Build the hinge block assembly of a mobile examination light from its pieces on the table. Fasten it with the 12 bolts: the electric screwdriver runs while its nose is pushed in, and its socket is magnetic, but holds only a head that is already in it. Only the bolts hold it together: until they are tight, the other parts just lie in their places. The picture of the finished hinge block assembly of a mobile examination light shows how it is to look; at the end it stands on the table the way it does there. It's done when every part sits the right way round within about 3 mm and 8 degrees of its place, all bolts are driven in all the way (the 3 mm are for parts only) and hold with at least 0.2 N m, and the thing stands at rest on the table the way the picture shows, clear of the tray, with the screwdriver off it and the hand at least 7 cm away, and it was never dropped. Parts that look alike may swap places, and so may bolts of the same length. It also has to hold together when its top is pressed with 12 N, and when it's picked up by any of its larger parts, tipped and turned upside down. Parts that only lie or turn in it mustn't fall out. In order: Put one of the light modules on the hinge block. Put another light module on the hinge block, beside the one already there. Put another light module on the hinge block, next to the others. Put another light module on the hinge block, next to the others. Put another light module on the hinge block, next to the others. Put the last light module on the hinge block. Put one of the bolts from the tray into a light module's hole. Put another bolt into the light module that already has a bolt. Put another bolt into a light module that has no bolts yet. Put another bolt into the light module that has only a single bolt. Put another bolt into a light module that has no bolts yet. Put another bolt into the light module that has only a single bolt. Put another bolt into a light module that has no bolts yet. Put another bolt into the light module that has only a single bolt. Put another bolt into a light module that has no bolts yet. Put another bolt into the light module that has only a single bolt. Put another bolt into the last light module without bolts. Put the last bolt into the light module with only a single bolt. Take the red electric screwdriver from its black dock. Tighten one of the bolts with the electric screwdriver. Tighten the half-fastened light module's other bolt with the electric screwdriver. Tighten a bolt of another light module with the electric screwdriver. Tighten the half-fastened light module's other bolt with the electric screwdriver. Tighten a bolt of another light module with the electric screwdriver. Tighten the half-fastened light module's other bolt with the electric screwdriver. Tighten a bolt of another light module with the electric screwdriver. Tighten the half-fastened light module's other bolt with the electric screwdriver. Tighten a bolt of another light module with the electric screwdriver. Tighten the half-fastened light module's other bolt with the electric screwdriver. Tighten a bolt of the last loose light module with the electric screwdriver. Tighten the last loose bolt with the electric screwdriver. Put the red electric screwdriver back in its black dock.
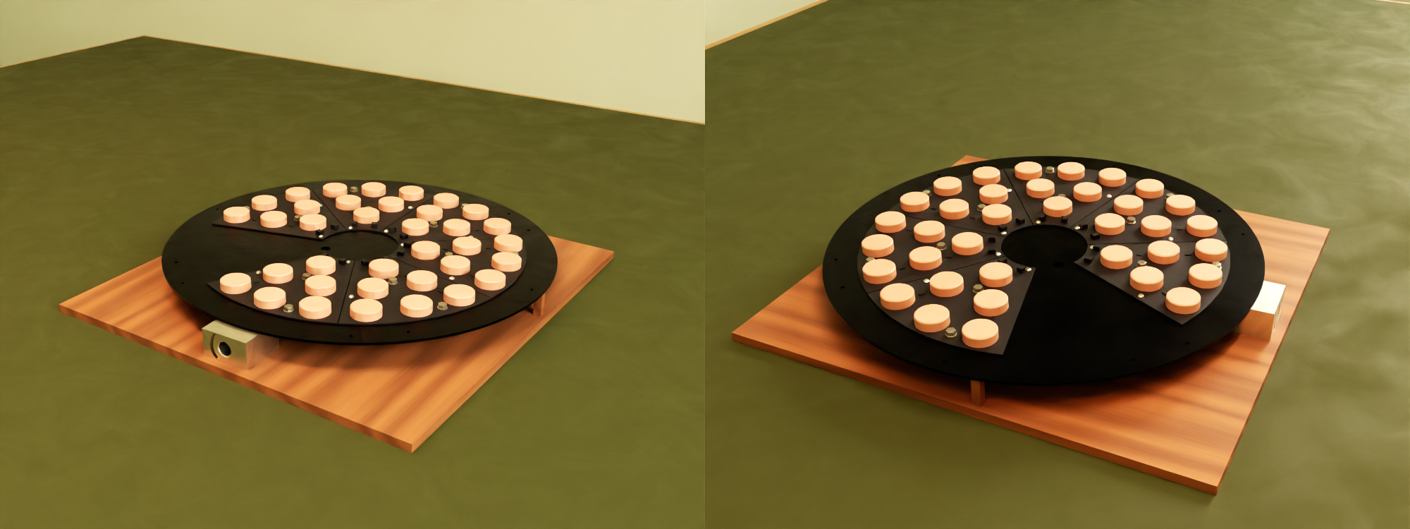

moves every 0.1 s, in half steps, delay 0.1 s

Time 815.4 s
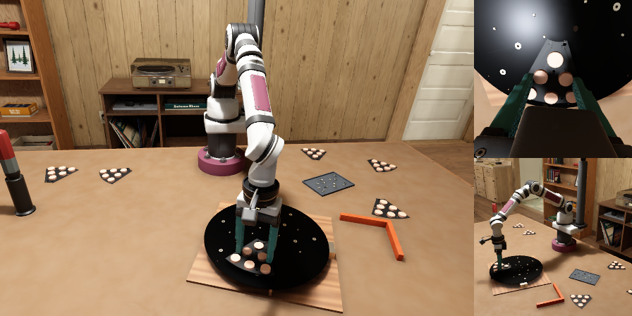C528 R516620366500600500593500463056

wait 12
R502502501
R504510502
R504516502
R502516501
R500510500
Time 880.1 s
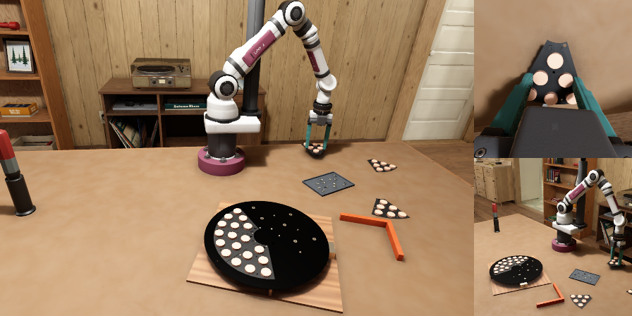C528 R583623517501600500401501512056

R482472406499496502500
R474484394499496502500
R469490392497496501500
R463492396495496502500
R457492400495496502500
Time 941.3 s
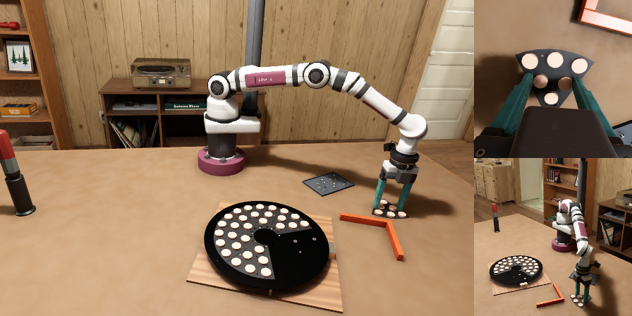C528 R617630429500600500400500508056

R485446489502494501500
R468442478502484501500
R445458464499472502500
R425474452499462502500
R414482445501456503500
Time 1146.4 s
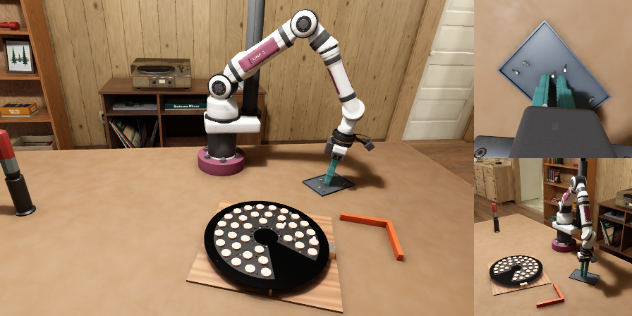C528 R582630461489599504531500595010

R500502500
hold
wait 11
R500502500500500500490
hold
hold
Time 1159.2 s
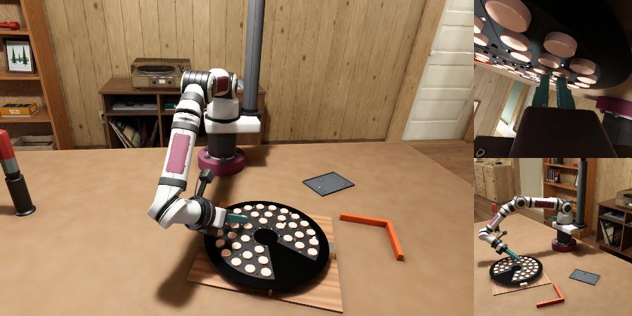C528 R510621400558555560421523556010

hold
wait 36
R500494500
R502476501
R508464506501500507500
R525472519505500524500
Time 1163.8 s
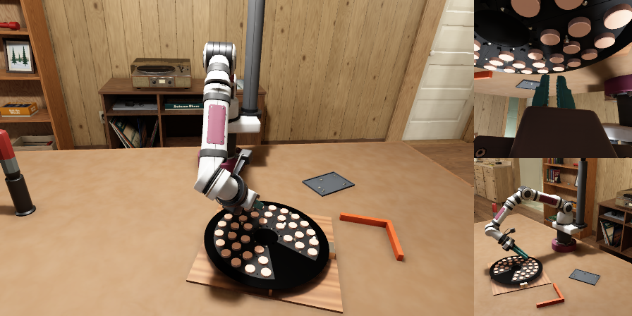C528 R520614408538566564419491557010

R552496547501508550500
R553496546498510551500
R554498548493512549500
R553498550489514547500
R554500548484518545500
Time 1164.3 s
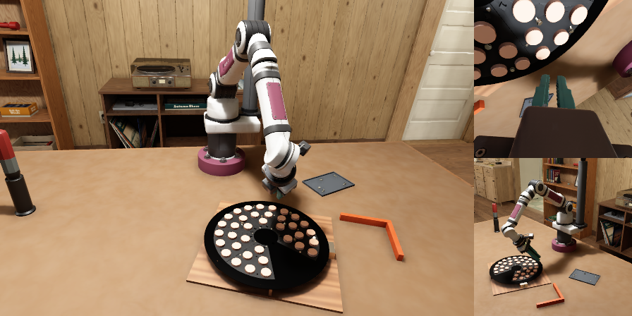C528 R534613421510578561437457565010

R554502546479520541500
R556502547476522538500
R560502549473524534500
R565508553468528530500
R568512556466530525500
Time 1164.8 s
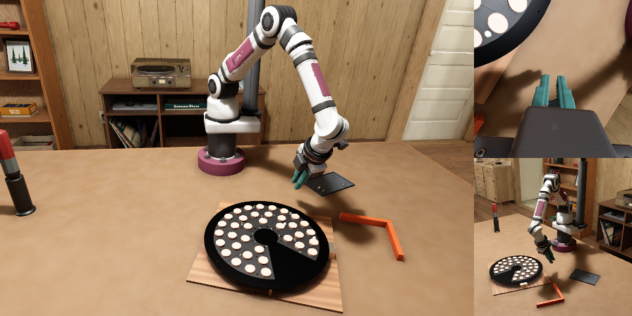C528 R549614434487589544469454583010

R568514561465532518500
R568516565465532512500
R569516569466534503500
R565516572470534499500
R562514571474532494500
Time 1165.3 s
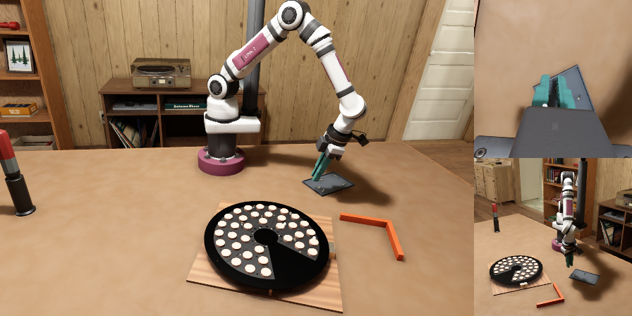C528 R568618451482597518502482598010

R552514563480526492500
R538520548485520494500
R524528531491514496500
R512532513
R504528502499502497500
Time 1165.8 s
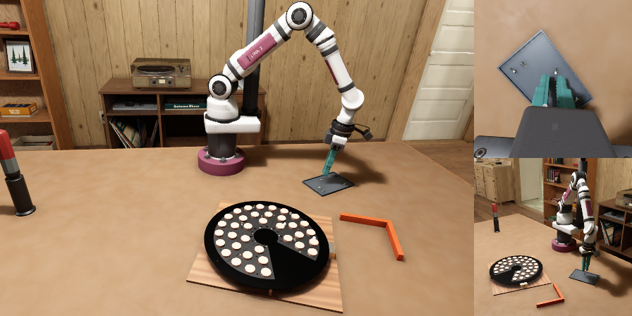C528 R580624465488599503523500597010

R500516500
R500504500
R500500500
hold
hold
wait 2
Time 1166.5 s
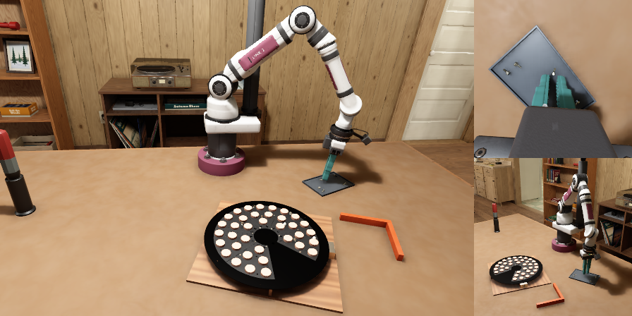C528 R581627465489599503524500597010

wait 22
R500502500
R500506500
R498508499
R498510499
R500510500
R502510501
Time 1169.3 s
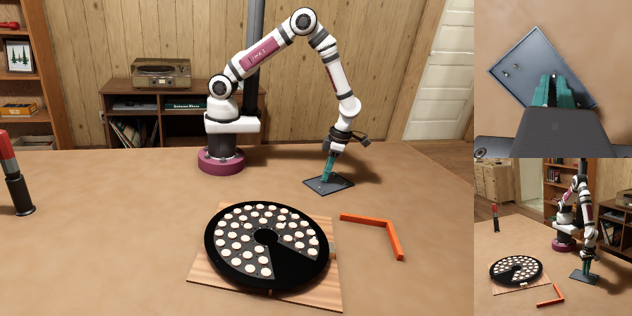C528 R580629465489599503524500597010

R501508503
R499504502
hold
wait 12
R500504500500500500490
hold
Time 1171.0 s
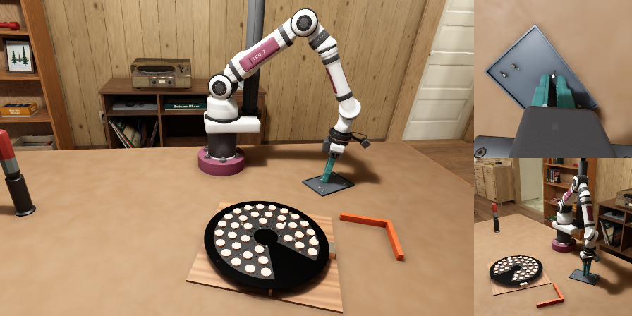C528 R581630465489599503524500597010

hold
hold
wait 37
R498502499
R498484499
R494464498502498501500
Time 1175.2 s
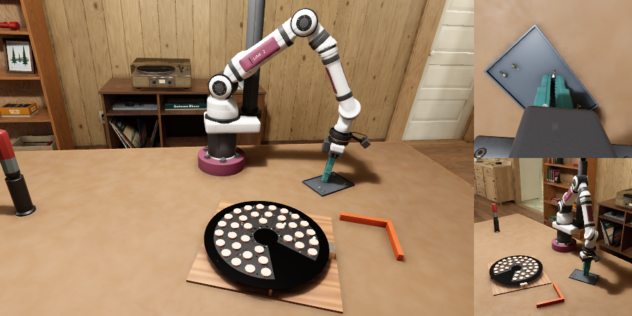C528 R580630465489599503524500597006

R478460480508496501500
R458466459516492502500
R442474441522488505500
R432482429524486504500
R426486428527486498500
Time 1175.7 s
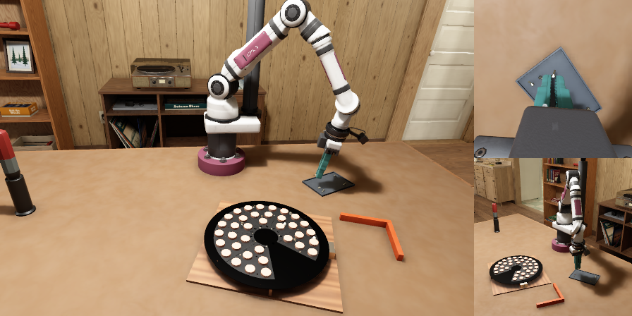C528 R571621456488598515517487598006

R421486435529484493500
R417484440530484484500
R412482440529484477500
R414484441528484468500
R418486442525486461500
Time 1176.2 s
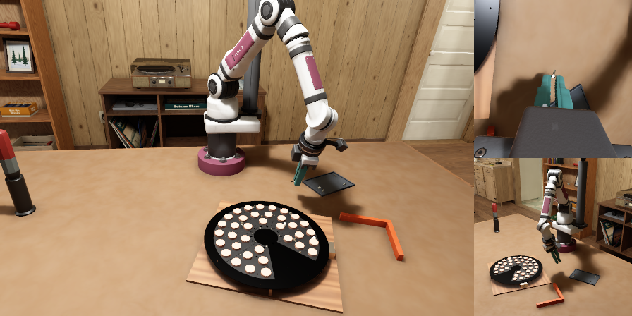C528 R549616439499592540499460592006

R421488444517488453500
R425492445511490448500
R431496448502492449500
R433496448495496448500
R434498445487498447500
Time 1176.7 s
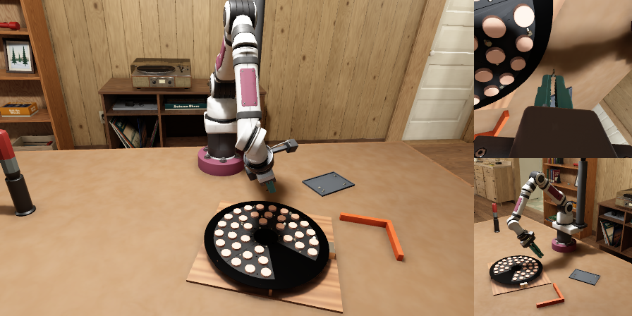C528 R529613424534579551471457585005

R435500443480500449500
R433500442474504453500
R430500445471506455500
R428500449467506460500
R433502453465508464500
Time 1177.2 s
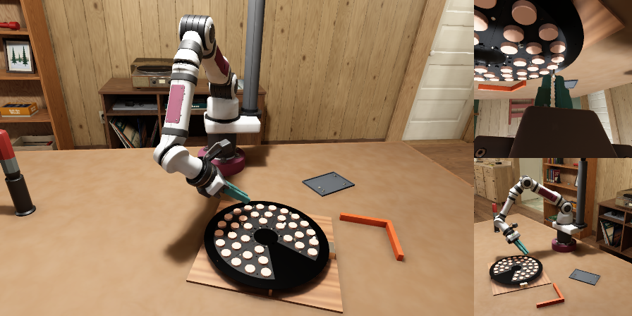C528 R511612409569564535460492591005

R445510464470508473500
R459518472478506480500
R476526484489502489500
R492530494495502496500
R498522499
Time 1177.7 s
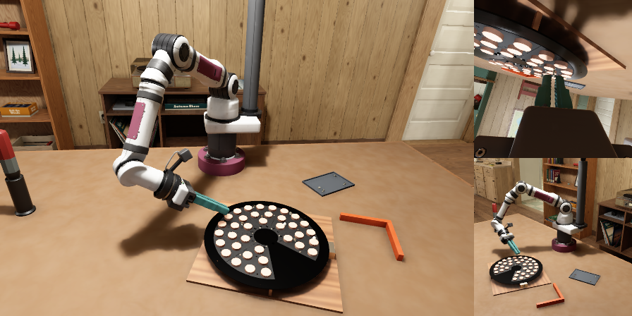C528 R500616401582554521465517592005

hold
hold
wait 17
R500502500
R499506502
R501508503
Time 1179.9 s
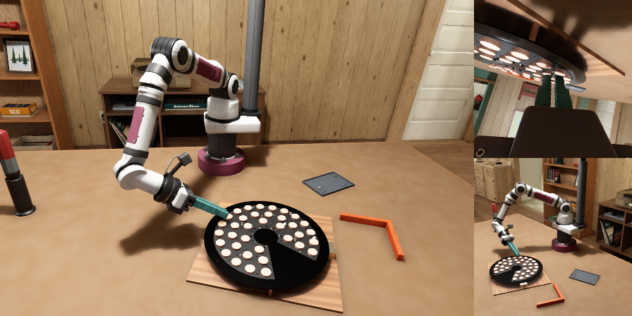C528 R500618401582554520466518592005

R501506503
R499504502
R497504501
hold
hold
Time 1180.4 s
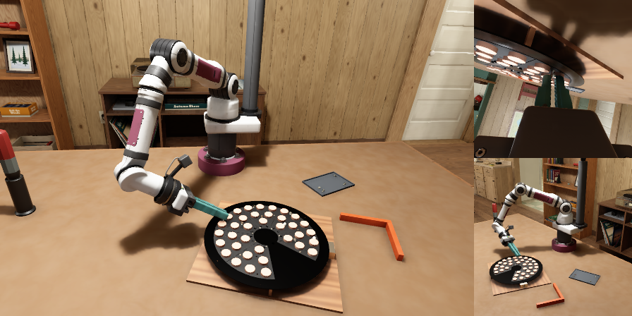C528 R500620402582554520466518592005

hold
hold
hold
hold
hold
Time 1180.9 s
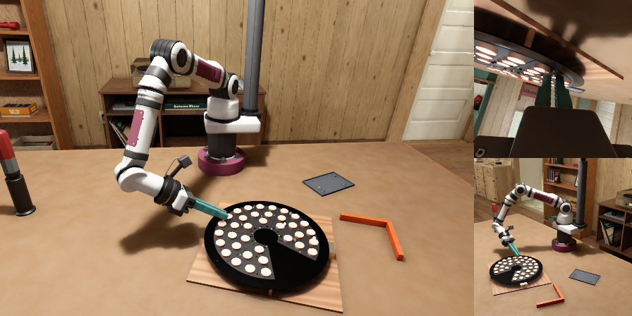C528 R500620402582554519466518592005

hold
R500500500500500500515
R500500500500500500505
hold
hold
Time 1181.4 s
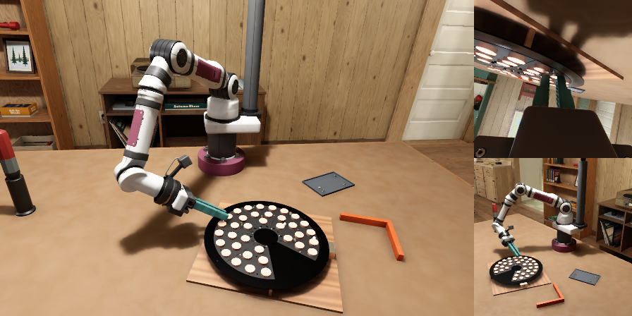C528 R500620402582554519466519592010

hold
hold
hold
hold
hold
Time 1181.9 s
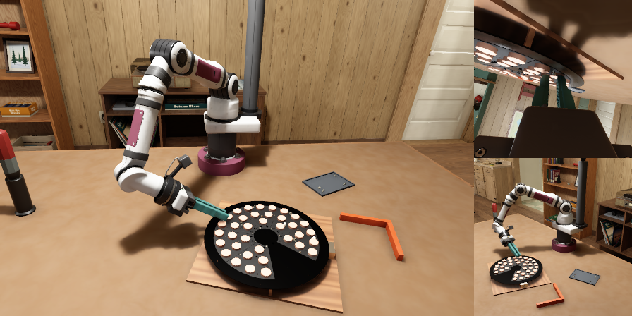C528 R500620402582554519466518592010

hold
hold
hold
hold
hold
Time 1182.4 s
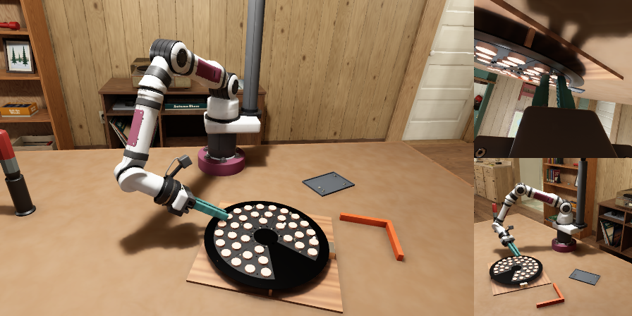C528 R500620402582554519466518592010

hold
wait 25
R500496500
R502478501502498501500
R510464508501494503500
R529470523502482512500
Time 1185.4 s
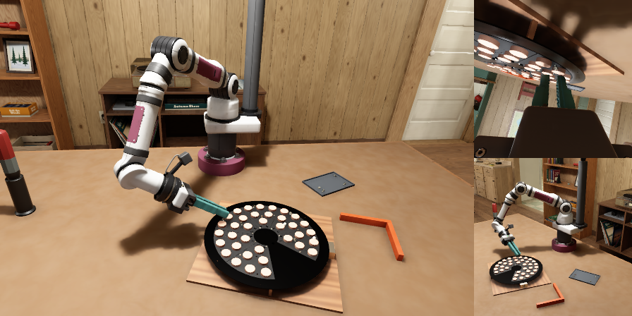C528 R500617402581554521465518592010

R552482537503468519500
R566492549501460524500
R570496555500456526500
R568496556497454527500
R564496555493454527500
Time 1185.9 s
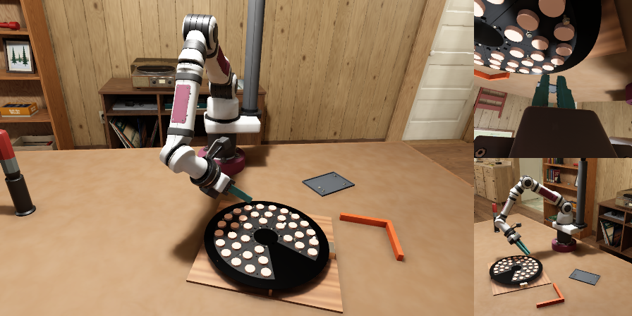C528 R515614414558569543435507576010

R558496552489454526500
R556496549487454525500
R555500544485454522500
R557502541482454518500
R558502539478454517500
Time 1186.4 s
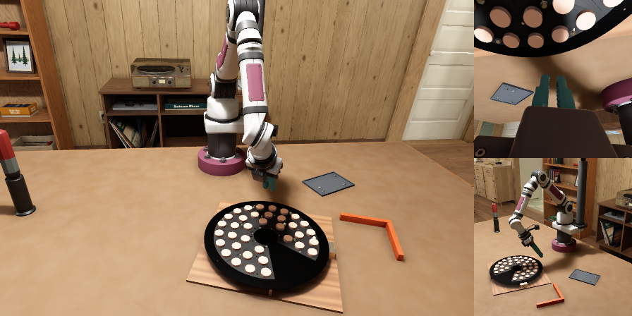C528 R529613427519585550409496542010

R560502538477454514500
R564504535476454510500
R570504535474454506500
R577506538473454502500
R583508541473454497500
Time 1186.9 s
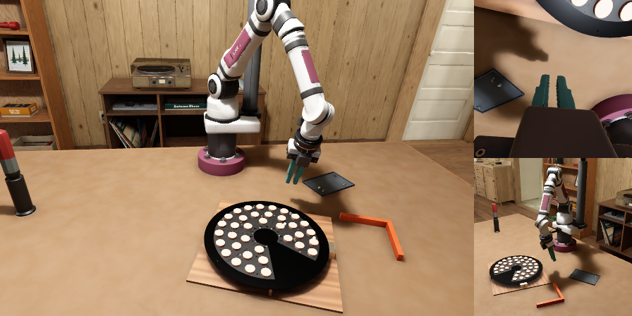C528 R546614436491595530401490501010

R586510548474456494500
R586512555476456490500
R584514563479458487500
R584514569483460484500
R579510576485460483500
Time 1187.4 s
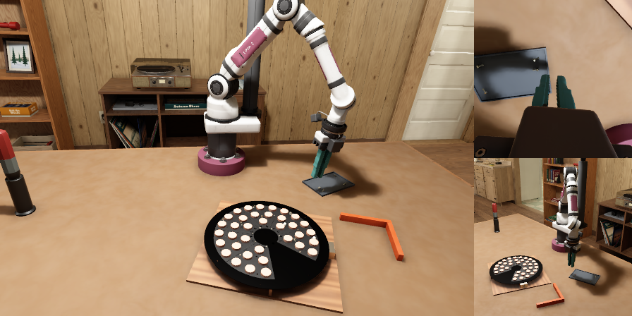C528 R568617450490599503407491464010

R574510578488462482500
R567512579490466483500
R559514576493470484500
R547520560497476486500
R531526541498482490500
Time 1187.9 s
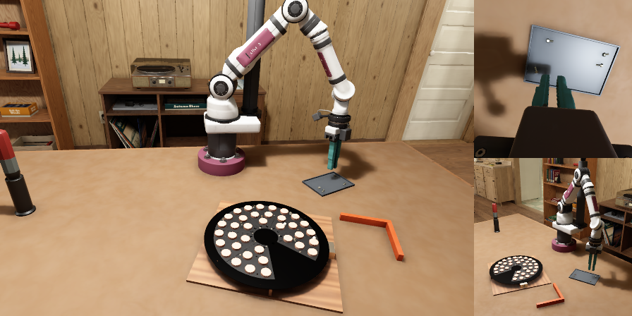C528 R586621470504599491422497437010

R517532522500490494500
R507532509
R502520501
R500506500
hold
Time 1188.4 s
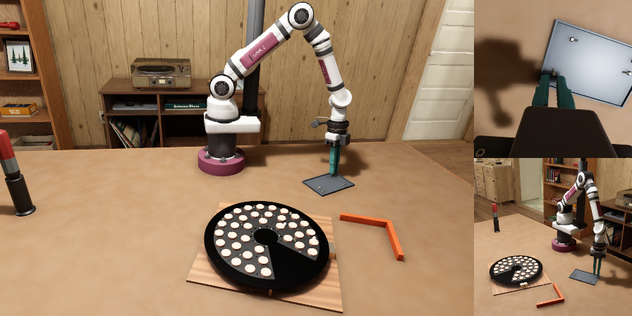C528 R589628474508599491426500432010

hold
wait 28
R500502500
R501508498
R501514498
R498514499
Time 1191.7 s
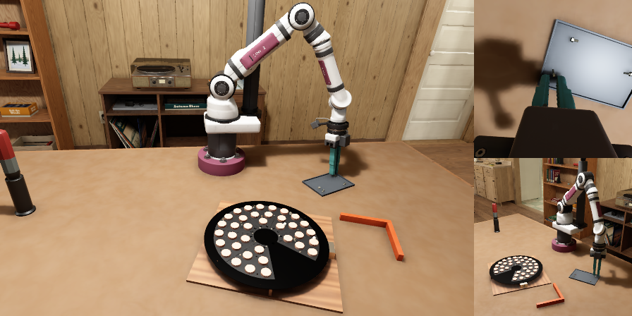C528 R589629474508599491426500432010

R498510499
R500504500
hold
hold
hold
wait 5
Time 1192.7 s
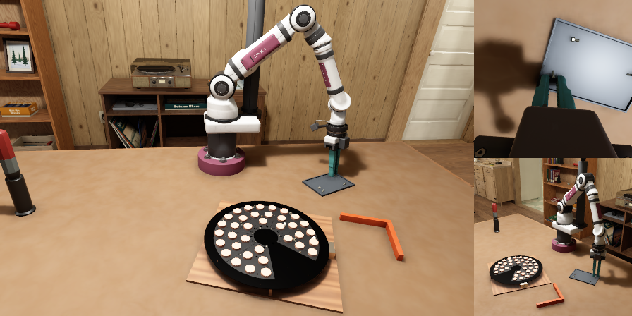C528 R589630474508599491426500432010

hold
hold
hold
hold
R500502500500500500490
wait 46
R500494500
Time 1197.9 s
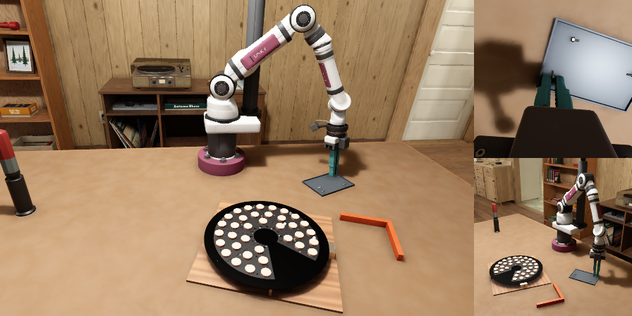C528 R589630474508599491426500432006

R498476499
R491462490498498504500
R475462470496492509500
R459468448494488515500
R444476431491484522500
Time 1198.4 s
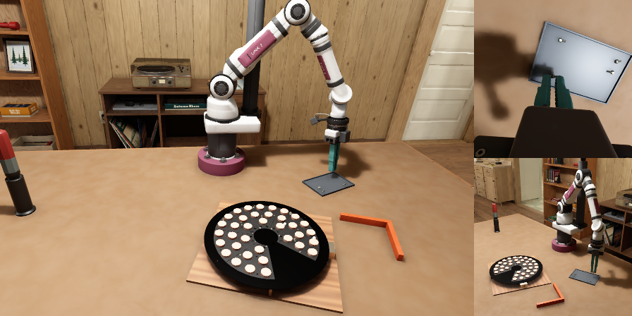C528 R586623469505599490429496429006

R433482422489480526500
R427486420489478528500
R426486422488480530500
R425486424491480531500
R425486424493480532500
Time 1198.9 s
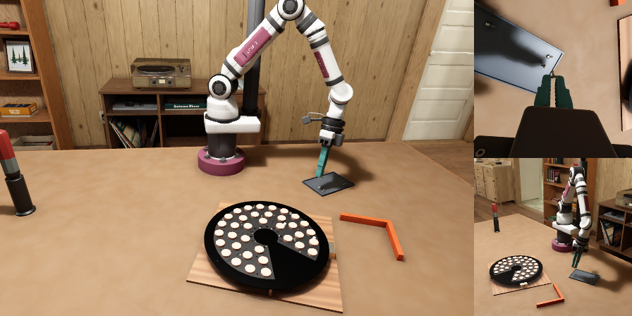C528 R567618449485597481446476419006

R424486421494482534500
R425486419496484537500
R423486419498484536500
R423488419500484537500
R425492419502486538500
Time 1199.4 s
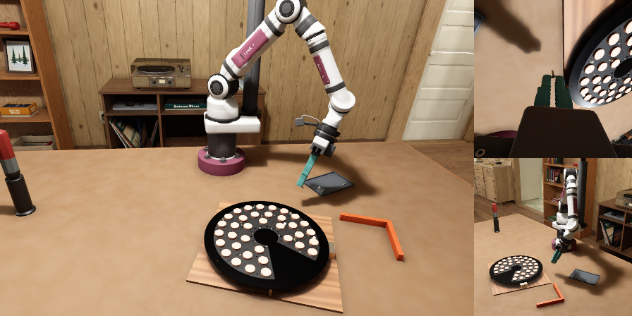C528 R547614427460589476470463412006

R428496418504488536500
R430496419507490535500
R431496420508492534500
R432500418509494532500
R431502420510496532500
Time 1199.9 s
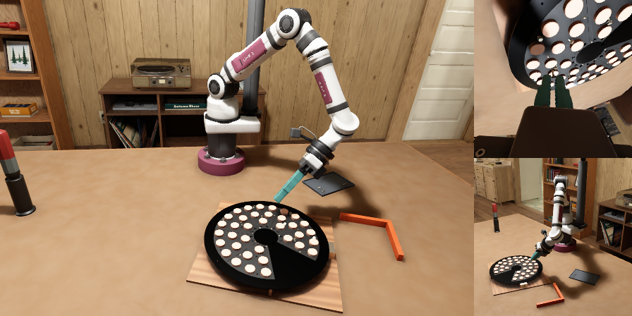C528 R528612405437574478489464408006

R429502421511496531500
R429502425512498529500
R431504431513498525500
R438508440511500522500
R454514455507500516500
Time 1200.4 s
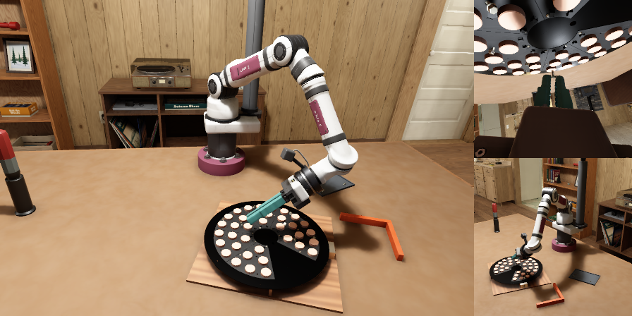C528 R509613385420558487498474403006

R470520473504498510500
R486526488
R495524496501498503500
R500514500
hold
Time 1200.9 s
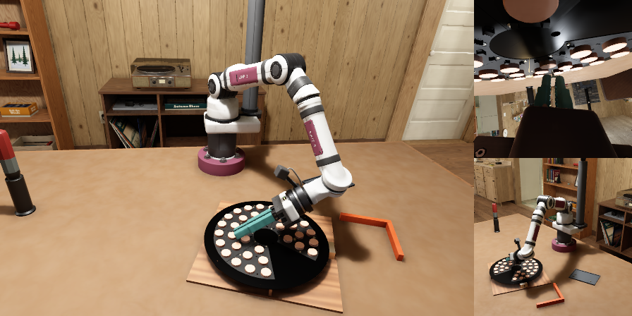C528 R503618380416553488500477403006

hold
R500500500
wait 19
R500504500
R500506500
R500506500
R500504500
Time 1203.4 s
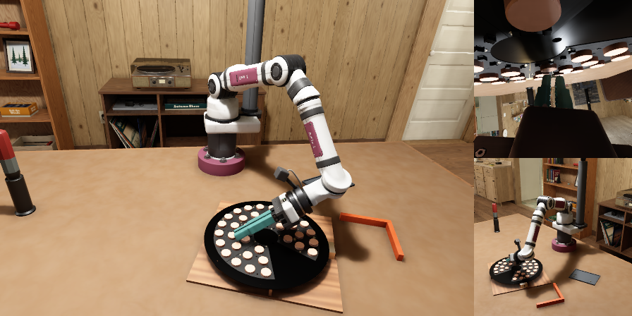C528 R504619380416553488500477403006

R500504500
R500504500
hold
hold
hold
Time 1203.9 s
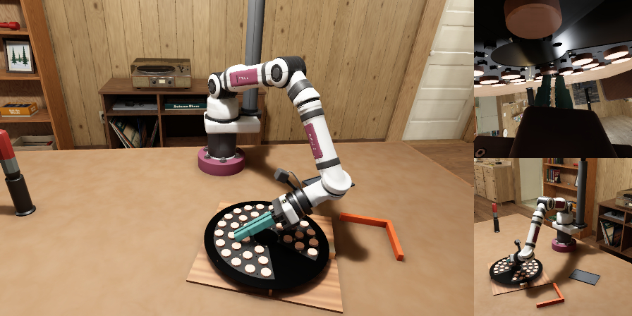C528 R504619380416553488500477403006

hold
hold
hold
hold
hold
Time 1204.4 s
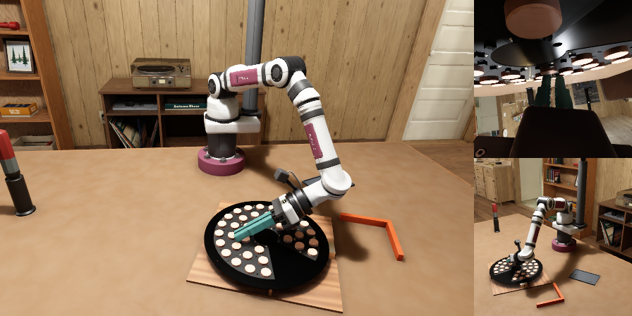C528 R504619380416553488500477403006

hold
hold
hold
hold
hold
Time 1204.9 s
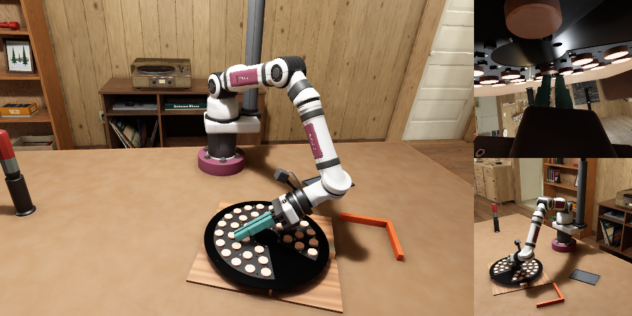C528 R504619380416553488500477403006

hold
hold
hold
hold
hold
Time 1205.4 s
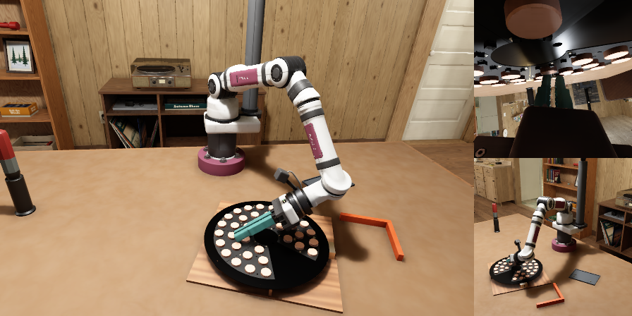C528 R504619380416553488500477403006

hold
hold
hold
hold
hold
